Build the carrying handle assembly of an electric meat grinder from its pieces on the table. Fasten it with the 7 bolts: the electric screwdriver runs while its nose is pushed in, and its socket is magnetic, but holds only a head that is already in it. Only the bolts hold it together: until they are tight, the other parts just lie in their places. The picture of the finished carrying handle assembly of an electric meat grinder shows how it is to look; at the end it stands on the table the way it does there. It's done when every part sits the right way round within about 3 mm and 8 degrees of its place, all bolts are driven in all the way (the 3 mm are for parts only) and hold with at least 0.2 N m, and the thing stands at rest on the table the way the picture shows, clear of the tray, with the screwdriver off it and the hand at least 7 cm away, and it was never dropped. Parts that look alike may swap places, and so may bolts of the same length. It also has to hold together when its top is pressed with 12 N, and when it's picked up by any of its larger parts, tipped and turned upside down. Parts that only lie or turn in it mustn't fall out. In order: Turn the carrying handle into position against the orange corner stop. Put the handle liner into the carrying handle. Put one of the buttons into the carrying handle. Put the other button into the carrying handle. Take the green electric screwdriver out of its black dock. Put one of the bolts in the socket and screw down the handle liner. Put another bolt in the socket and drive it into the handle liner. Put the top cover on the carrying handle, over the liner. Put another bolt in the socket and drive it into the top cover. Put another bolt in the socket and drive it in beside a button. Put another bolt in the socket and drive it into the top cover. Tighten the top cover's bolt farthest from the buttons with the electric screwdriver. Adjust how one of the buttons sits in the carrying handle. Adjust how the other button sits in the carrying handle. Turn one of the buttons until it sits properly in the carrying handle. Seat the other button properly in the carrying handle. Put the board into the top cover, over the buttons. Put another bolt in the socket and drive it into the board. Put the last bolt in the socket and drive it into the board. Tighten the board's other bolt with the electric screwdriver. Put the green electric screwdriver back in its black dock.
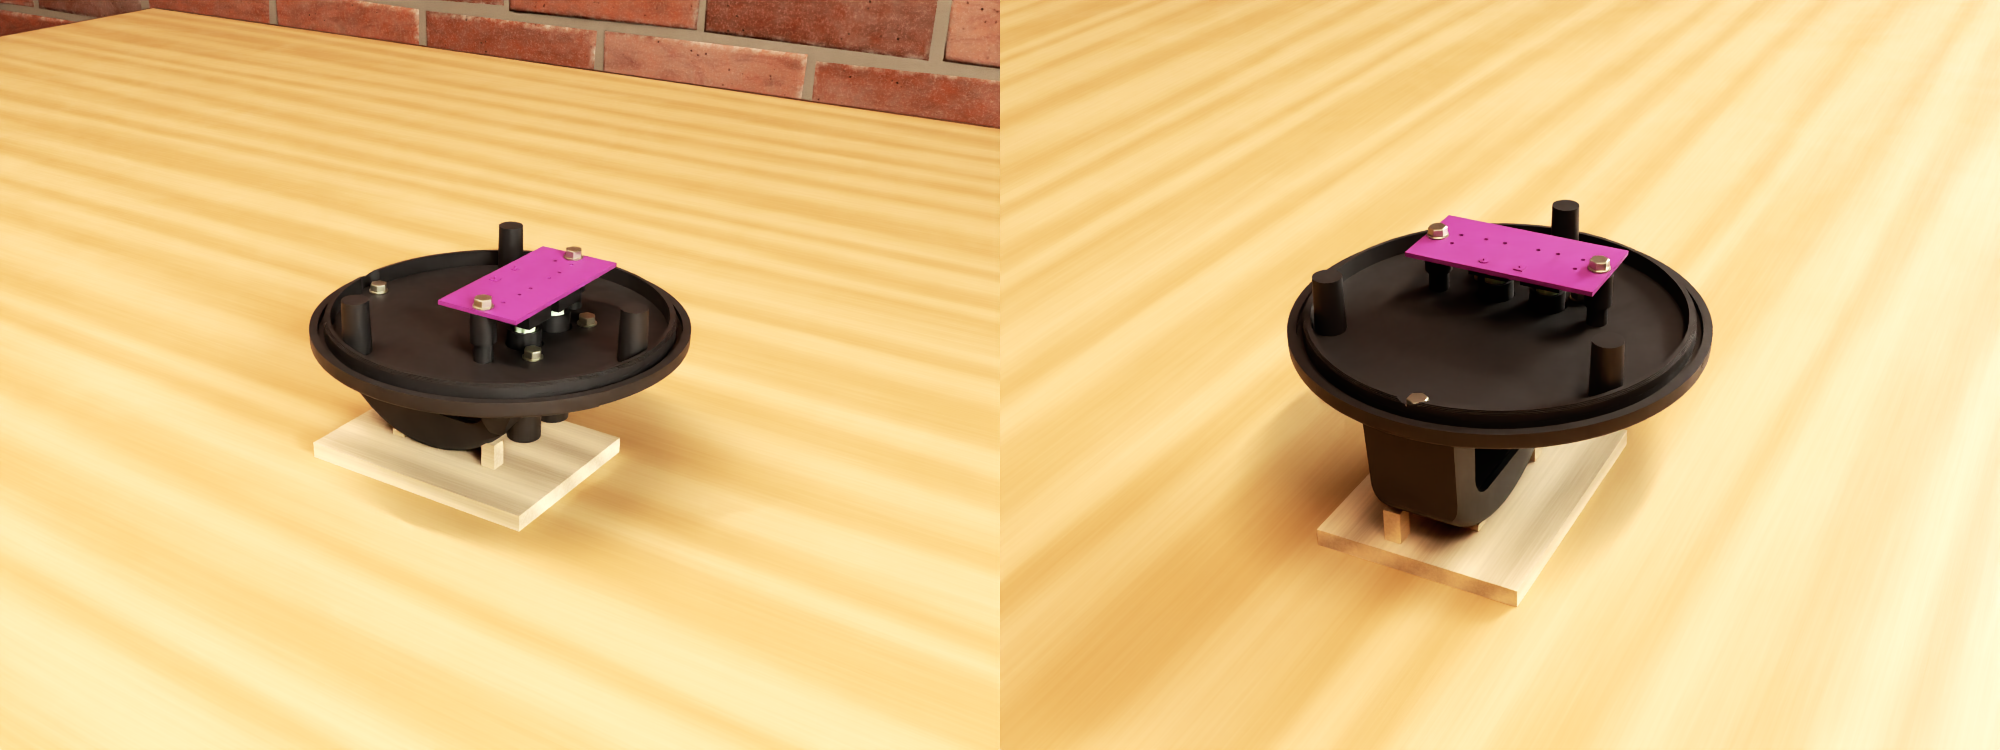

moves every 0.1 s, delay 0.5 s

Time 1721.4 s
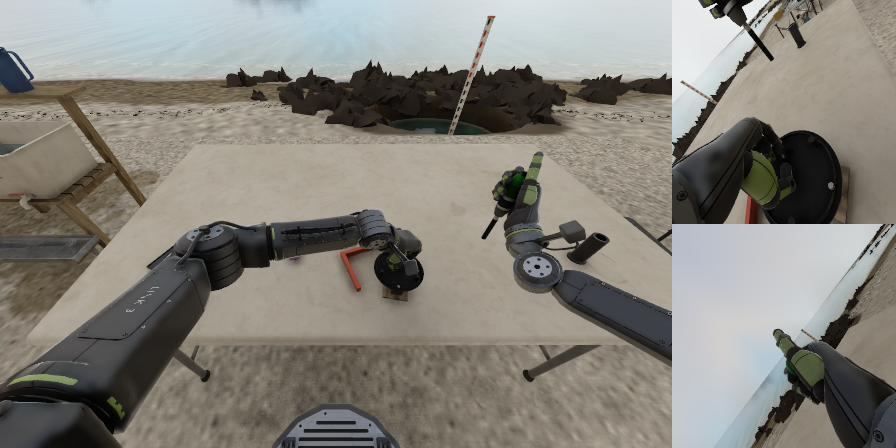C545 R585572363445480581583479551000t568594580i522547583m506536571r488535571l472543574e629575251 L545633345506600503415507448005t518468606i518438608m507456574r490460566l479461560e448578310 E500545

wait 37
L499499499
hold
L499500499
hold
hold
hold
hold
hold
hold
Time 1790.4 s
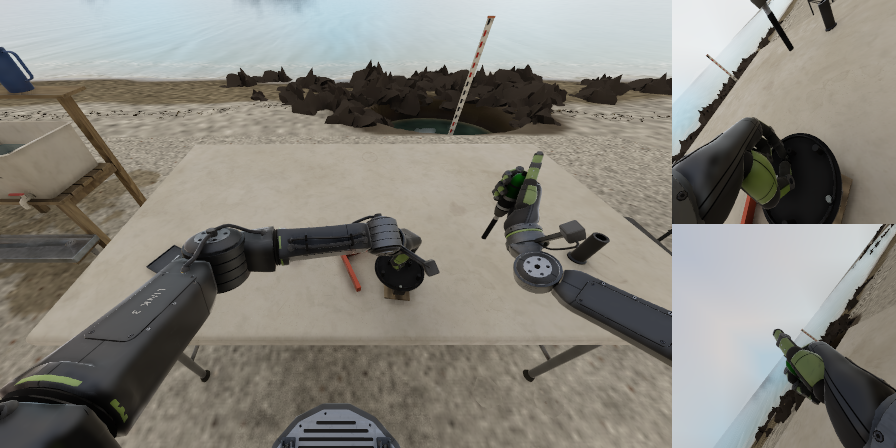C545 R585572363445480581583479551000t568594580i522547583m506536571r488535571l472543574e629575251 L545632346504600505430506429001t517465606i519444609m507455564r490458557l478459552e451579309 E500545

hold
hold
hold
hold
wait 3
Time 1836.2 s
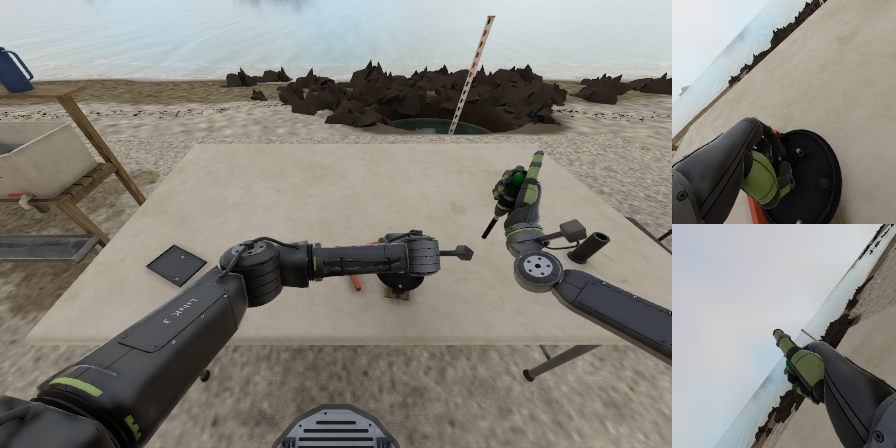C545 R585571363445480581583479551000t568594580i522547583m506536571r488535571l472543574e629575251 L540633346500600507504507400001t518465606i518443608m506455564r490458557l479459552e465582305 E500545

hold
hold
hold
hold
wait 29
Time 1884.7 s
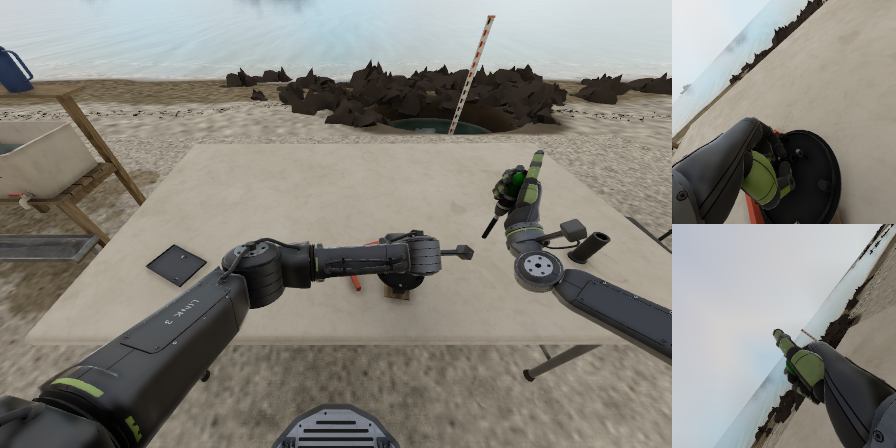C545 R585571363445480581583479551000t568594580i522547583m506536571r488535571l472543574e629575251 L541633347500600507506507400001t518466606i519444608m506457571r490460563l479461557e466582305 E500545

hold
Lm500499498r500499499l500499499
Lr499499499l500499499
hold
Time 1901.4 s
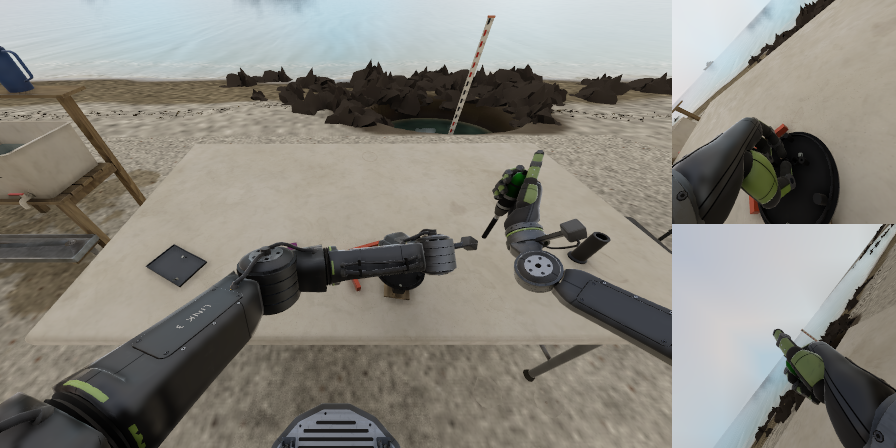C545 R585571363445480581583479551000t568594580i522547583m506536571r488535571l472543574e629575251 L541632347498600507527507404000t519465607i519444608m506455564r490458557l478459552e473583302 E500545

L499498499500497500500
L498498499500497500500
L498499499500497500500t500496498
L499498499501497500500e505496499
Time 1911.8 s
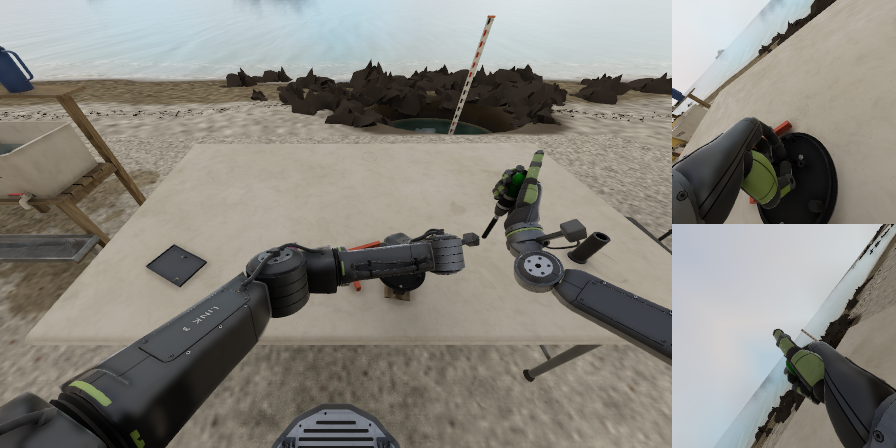C545 R585571363445480581583479551000t568594580i522547583m506536571r488535571l472543574e629575251 L541632346497600506538507408000t518465607i519444608m506455564r490458557l478459552e477582301 E500545

hold
hold
hold
hold
hold
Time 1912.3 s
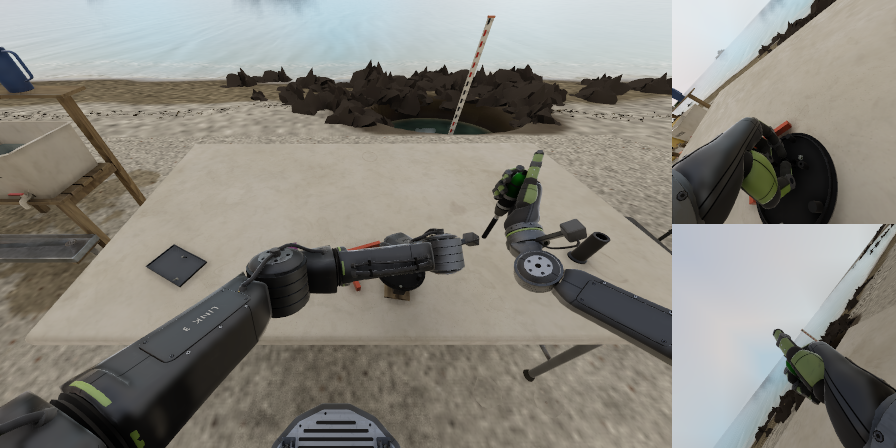C545 R585571363445480581583478551000t568594580i522547583m506536571r488535571l472543574e629575251 L541633347497600506538507408000t518465607i519444608m506455564r490458557l478459552e477582301 E500545

hold
hold
hold
hold
Li500503499
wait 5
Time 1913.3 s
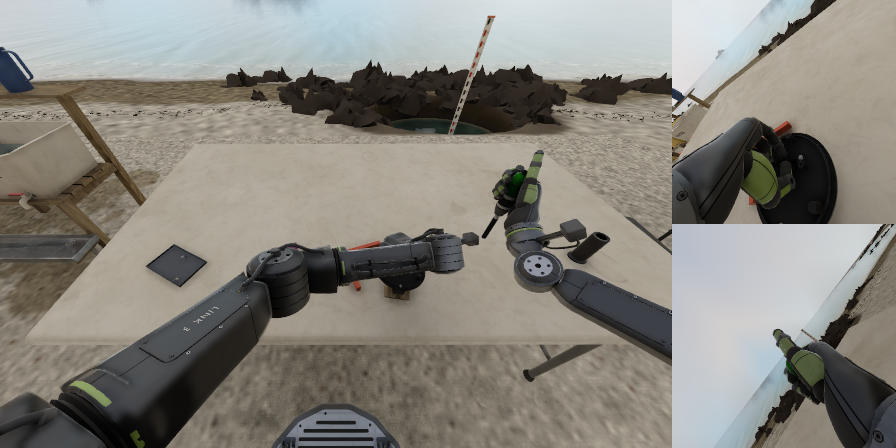C545 R585571363445480581583479551000t568594580i522547583m506536571r488535571l472543574e629575251 L541633347497600506538507408000t518465607i519444608m506455564r490458557l478459552e477582301 E500545

hold
hold
hold
hold
hold
Li501504498
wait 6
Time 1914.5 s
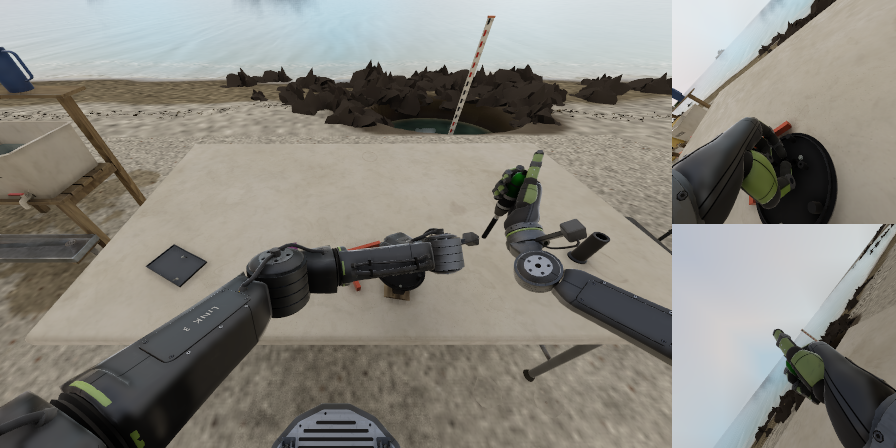C545 R585571363445480581583479551000t568594580i522547583m506536571r488535571l472543574e629575251 L541633347497600506538507408000t518465607i519444608m506455564r490458557l478459552e477582301 E500545

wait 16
L498498499
L498497499t500495497
hold
L499498499
L499499499
hold
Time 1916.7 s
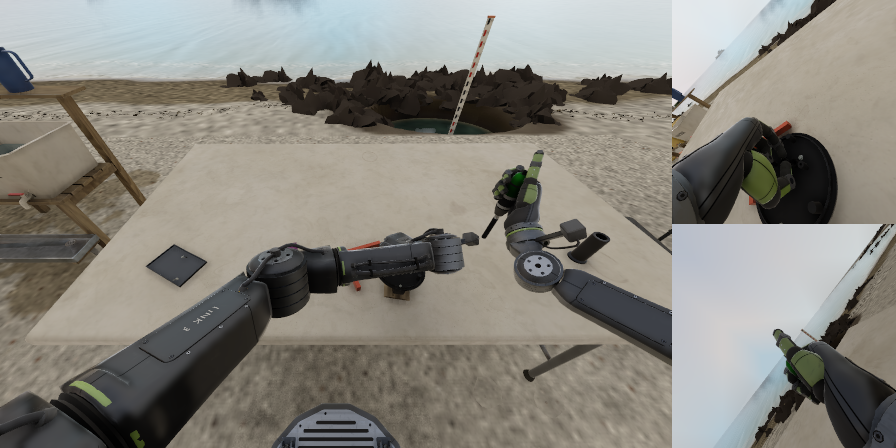C545 R585571363445480581583479551000t568594580i522547583m506536571r488535571l472543574e629575251 L541633347497600506538507408000t518465607i519444608m506455564r490458557l478459552e477582301 E500545

hold
L499499498
hold
hold
hold
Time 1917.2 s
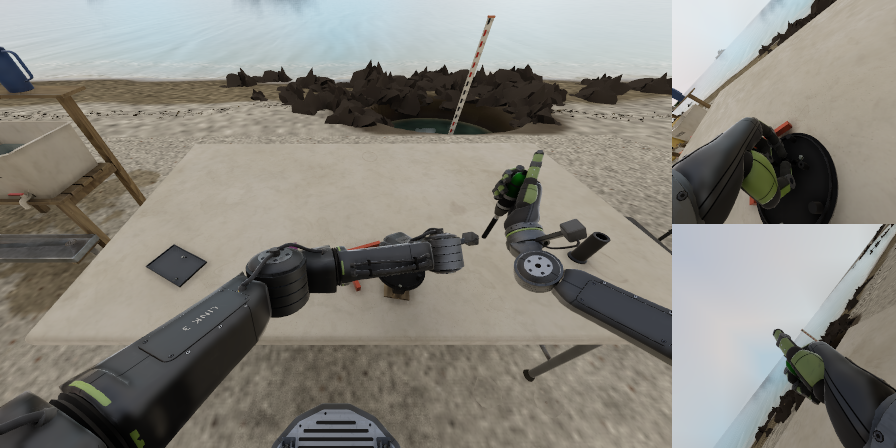C545 R585571363445480581583479551000t568594580i522547583m506536571r488535571l472543574e629575251 L541632347497600506538507408000t518465607i519444608m506455564r490458557l478459552e476582301 E500545

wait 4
Lt500497498i500503499
Lt500499500i500501500
Lt500501500i500499500
Lt500504501i500496500
Lt500505500i500495500
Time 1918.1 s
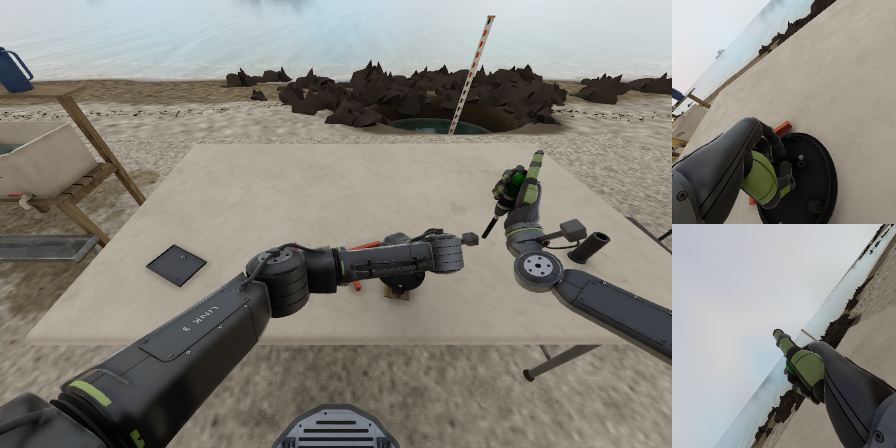C545 R585571363445480581583479551000t568594580i522547583m506536571r488535571l472543574e629575251 L541633347497600506538507408000t518465607i519444608m506455564r490458557l478459552e476582301 E500545

Lt500502500i499495500m500501504r500501502l500501502
Lt500499499m500500506r500501504l500501504
Lm500501507
Lm500500505l500500503
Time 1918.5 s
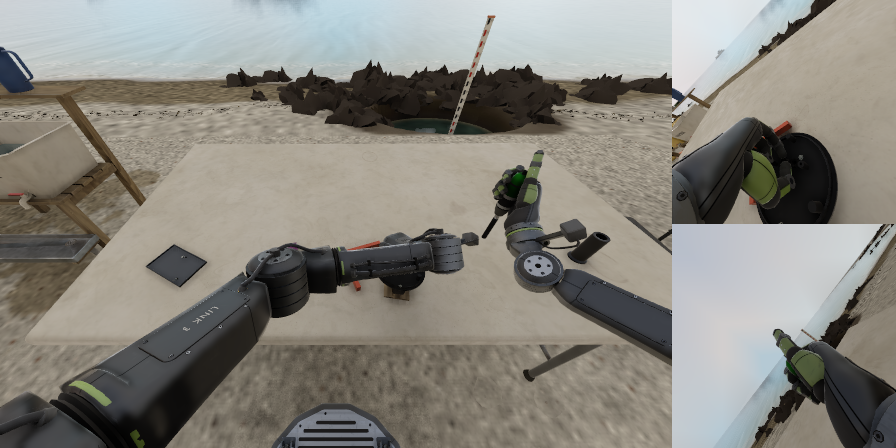C545 R585571363445480581583479551000t568594580i522547583m506536571r488535571l472543574e629575251 L541633346497600506538507408001t518466607i519444608m506455564r490458557l478459552e476582301 E500545

Lm500501503r500500502
Lm500500502r500500502l500500502
Lr500500502
Lr500500502
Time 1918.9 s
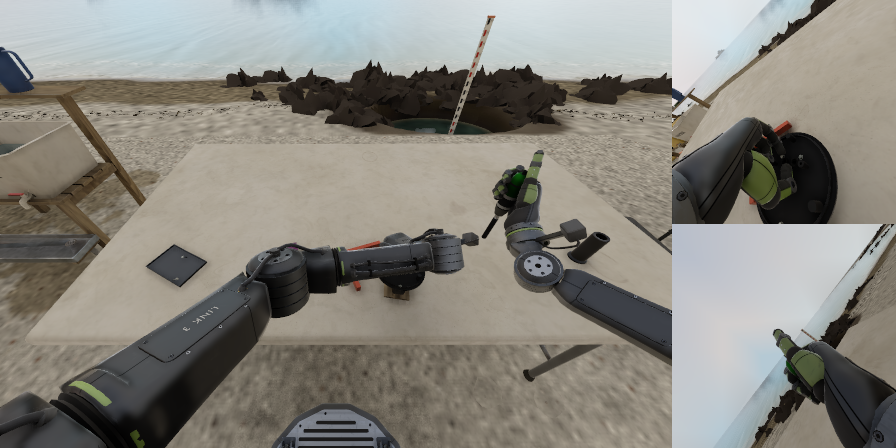C545 R585571363445480581583479551000t568594580i522547583m506536571r488535571l472543574e629575251 L541633347497600506538507408006t518468607i518438608m506456569r490459560l478460555e476582301 E500545

Lr500500502
Lm500500501l501501501
Lr500501502
hold
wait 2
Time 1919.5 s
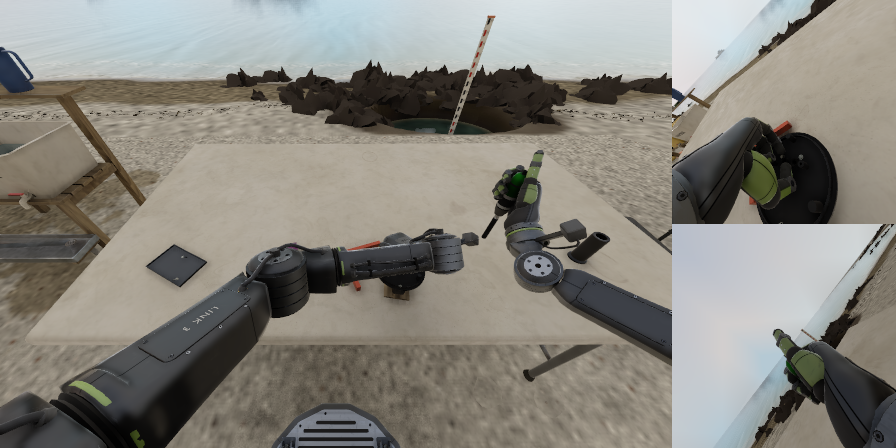C545 R585571363445480581583479551000t568594580i522547583m506536571r488535571l472543574e629575251 L541633347497600506538507408005t518468606i518438608m507457574r490459565l478460559e476582301 E500545

L499498499
L499496500
L499495499500504499500
L499496499500509499500
L498498499500513500500
L498498498500516500500
L499498498500517500500
L500499498500515500500
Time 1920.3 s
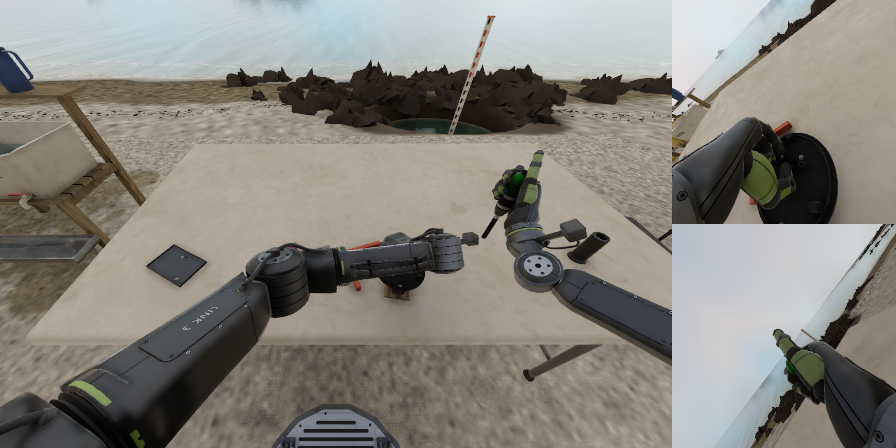C545 R585571363445480581583479551000t568594580i522547583m506536571r488535571l472543574e629575251 L541632347497600506537507407005t518468606i518438608m507457574r490460566l479461559e476582302 E500545

L500499498500510500500
hold
hold
L499499499500500499500
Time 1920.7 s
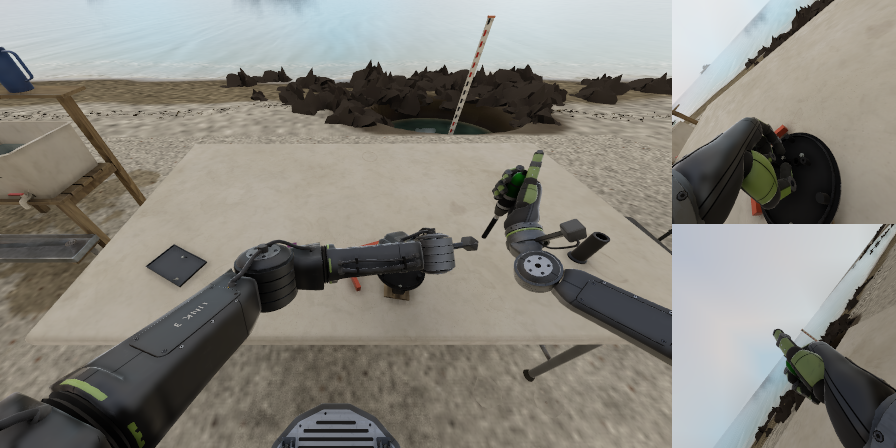C545 R585571363445480581583479551000t568594580i522547583m506536571r488535571l472543574e629575251 L541631346499600506517507402005t518468606i518438608m507457574r490460566l479461559e468582304 E500545

hold
hold
hold
hold
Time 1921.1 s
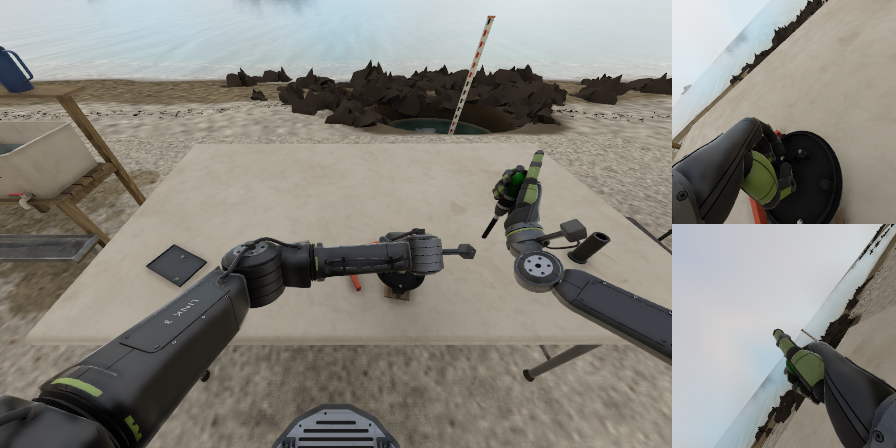C545 R585571363445480581583479551000t568594580i522547583m506536571r488535571l472543574e629575251 L541631346499600507505507400005t518468606i518438608m507457574r490460566l479461559e466582305 E500545

hold
hold
hold
hold
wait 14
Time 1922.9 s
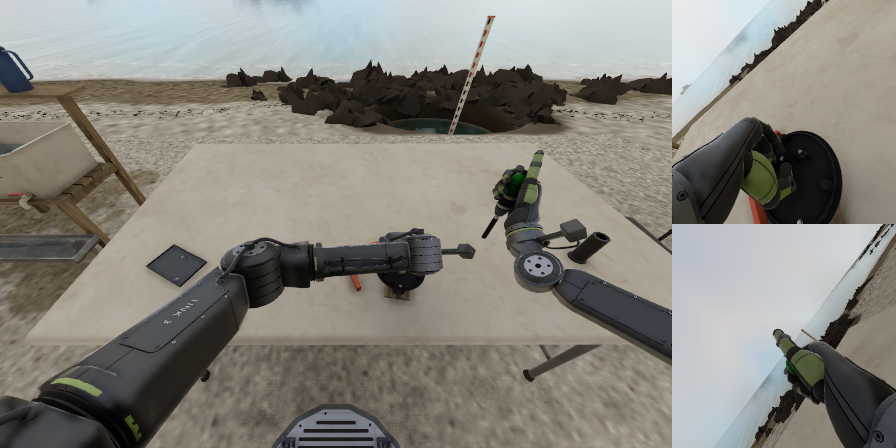C545 R585571363445480581583479551000t568594580i522547583m506536571r488535571l472543574e629575251 L541631346500600507505507400005t518468606i518438608m507457574r490460566l479461559e466582305 E500545

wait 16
L499499500
L499500500
L499500500
L499500499
L498501499e501497501
L498501499
L498500499
L499500499
hold
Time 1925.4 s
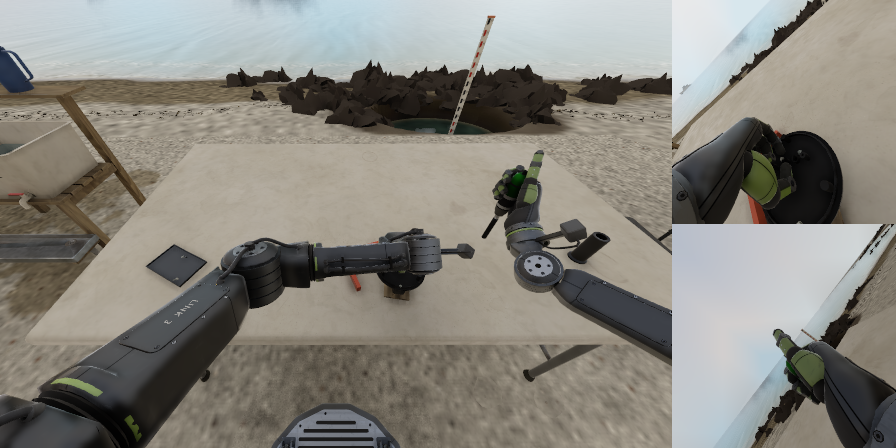C545 R585571363445480581583479551000t568594580i522547583m506536571r488535571l472543574e629575251 L541632347500600506506506400005t518468606i518438608m507457574r490460566l479461559e466583305 E500545

hold
hold
hold
hold
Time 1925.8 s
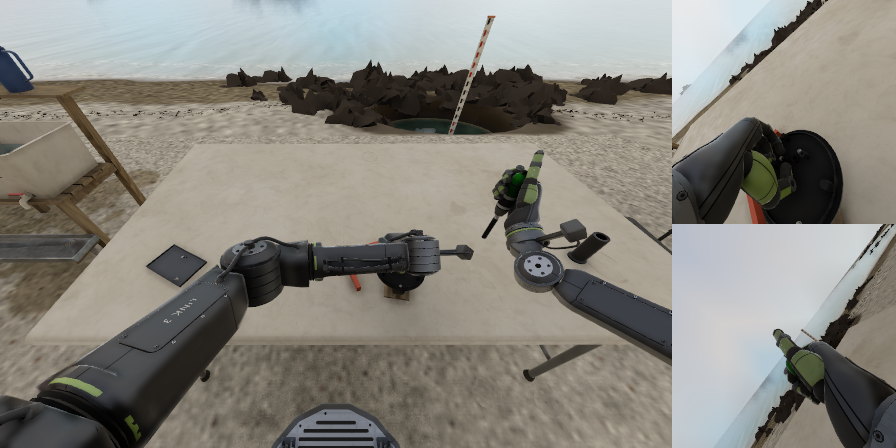C545 R585571363445480581583479551000t568594580i522547583m506536571r488535571l472543574e629575251 L541633347500600507506507400005t518468606i518438608m507457574r490460566l479461559e465582305 E500545

hold
hold
L499499499
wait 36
L500499498
hold
hold
hold
hold
hold
hold
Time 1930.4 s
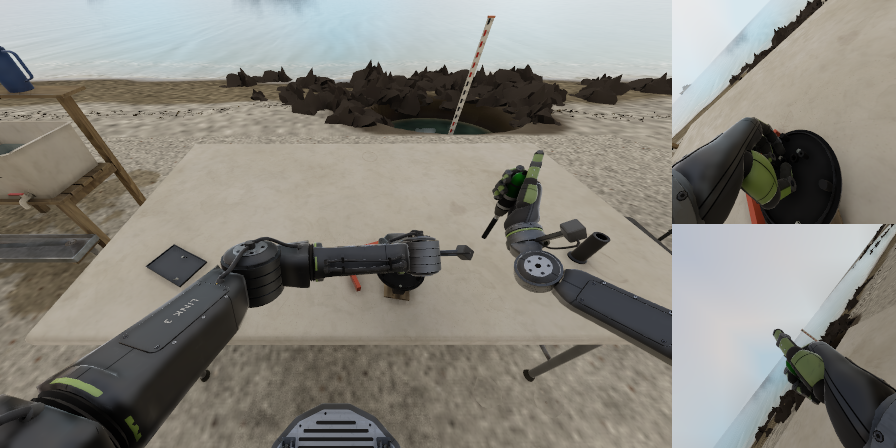C545 R585571363445480581583479551000t568594580i522547583m506536571r488535571l472543574e629575251 L541633346500600507505507400005t518468606i518438608m507457574r490460566l479461559e466582305 E500545

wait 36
Lt500495500i501506499
hold
Li501505500
Lt500503500i500501500
Lt500500498i500503498m500500499r500500499l500500499
Lt500498498m500500497r500500497l500500497
Li501504498l501500497
Lt500497499m500500497r500500497
Lm500500497r500500497l501499498
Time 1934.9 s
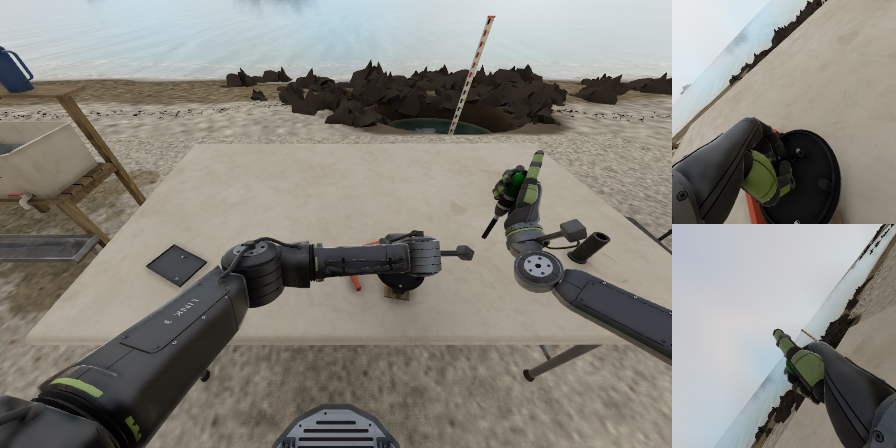C545 R585571363445480581583478551000t568594580i522547583m506536571r488535571l472543574e629575251 L541633346500600507505507400000t518465607i519442609m507457574r490460566l479461559e466582305 E500545

Lt500496499m500500497l500500498
Lm500500497r500500497l500500498
Lm500500497l500500498
Li500504498m500500497r500499498l500499498
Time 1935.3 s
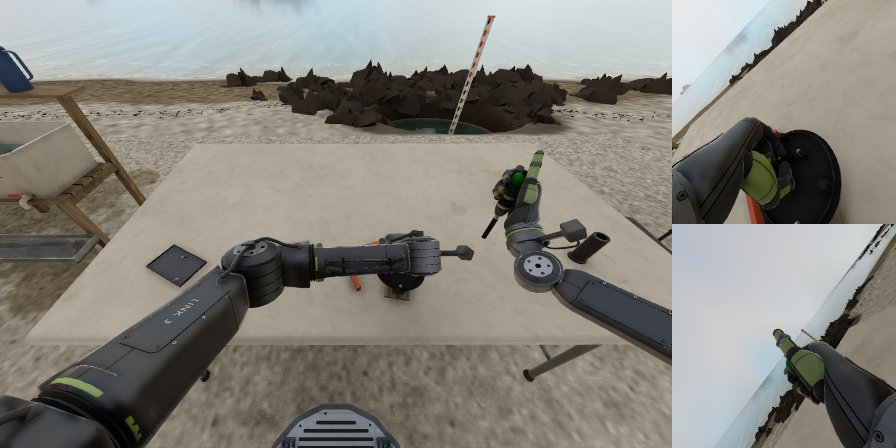C545 R585571363445480581583479551000t568594580i522547583m506536571r488535571l472543574e629575251 L541633346500600507506507400000t518465606i519443608m507457572r490460563l479461557e466582305 E500545

Lm500499498r500499498
Lt501497498m500499498l500499499
Lr500499499
hold
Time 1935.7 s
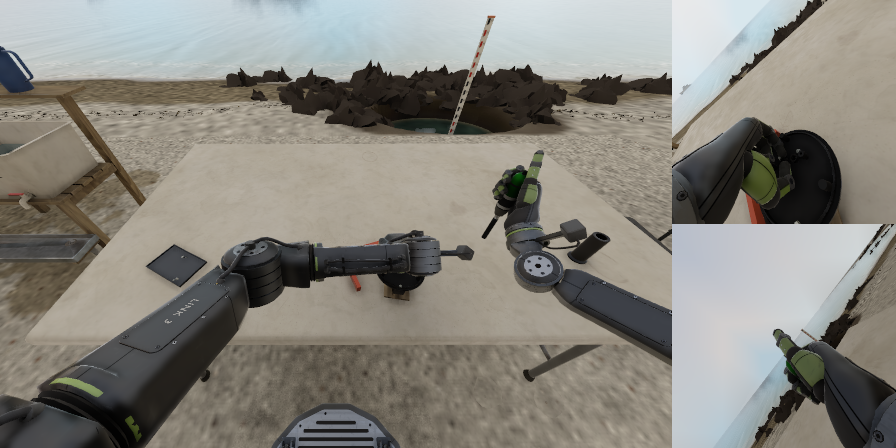C545 R585571363445480581583479551000t568594580i522547583m506536571r488535571l472543574e629575251 L541633346500600507506507400000t517465606i519443608m507457568r490460560l479461554e466582305 E500545

Lr499499499
L499498499
hold
L499497499r500499500
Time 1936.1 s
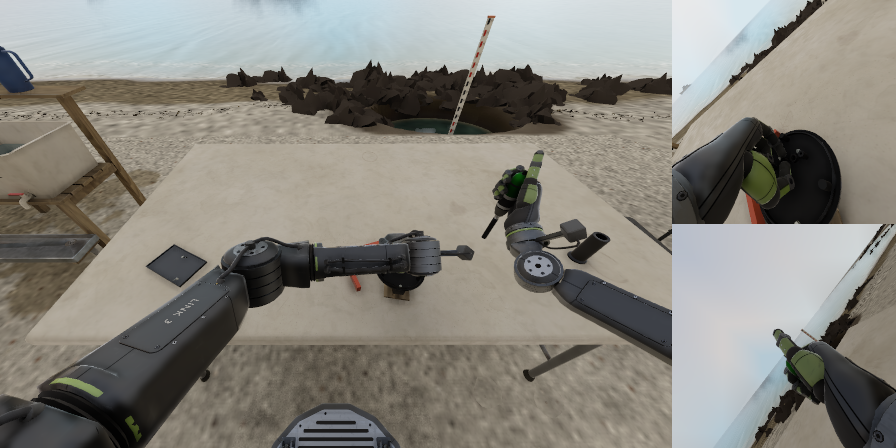C545 R585571363445480581583479551000t568594580i522547583m506536571r488535571l472543574e629575251 L541633346500600507506507400001t517465606i518443608m507456565r490459558l479459552e466582305 E500545

L499497499
L499497498
Lt500496499
hold
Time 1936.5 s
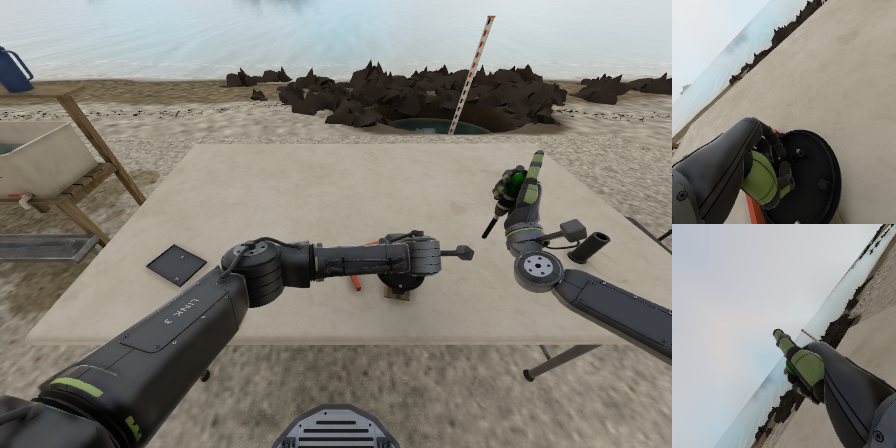C545 R585571363445480581583479551000t568594580i522547583m506536571r488535571l472543574e629575251 L541633346500600506505506400001t518465606i518443608m507456564r490458557l478459552e466582305 E500545

hold
Li501505498
hold
L499498499
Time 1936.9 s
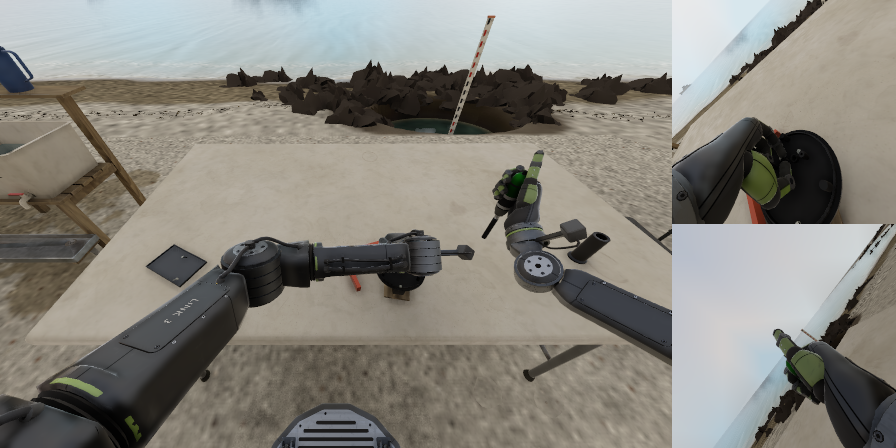C545 R585571363445480581583479551000t568594580i522547583m506536571r488535571l472543574e629575251 L541632346500600506505507400001t518465606i518443608m507456564r490458558l478459552e466582305 E500545

hold
hold
Lt501496498
hold
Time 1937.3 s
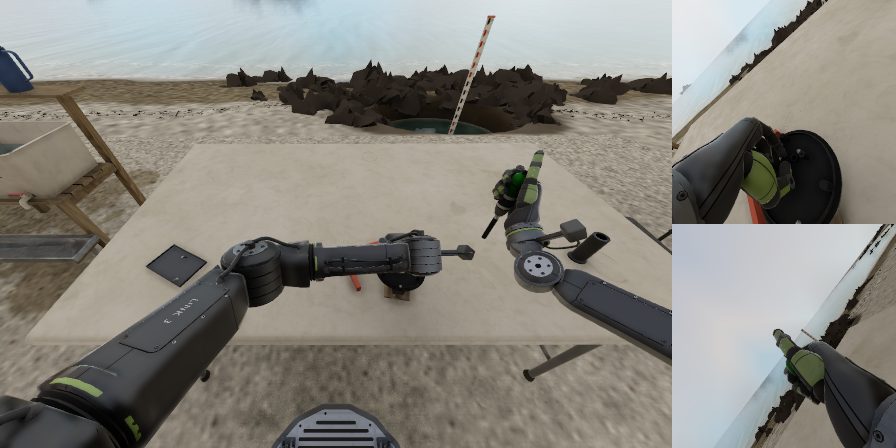C545 R585571363445480581583479551000t568594580i522547583m506536571r488535571l472543574e629575251 L541632346500600507506507400001t518465607i519444609m507456564r490458558l478459552e466582305 E500545

hold
hold
hold
hold
hold
